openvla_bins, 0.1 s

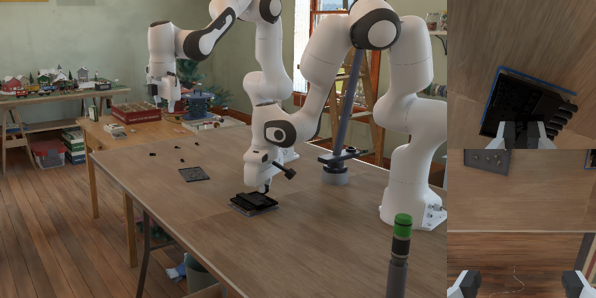R -206 -149 1545, 1 95 30, 53 25 -81, 80. L 138 128 1470, 2 96 29, -57 25 -78, 11. Camera 635, -2 -96 -30

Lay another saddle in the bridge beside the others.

128 128 128 128 128 128 255 129 130 138 129 147 134 22
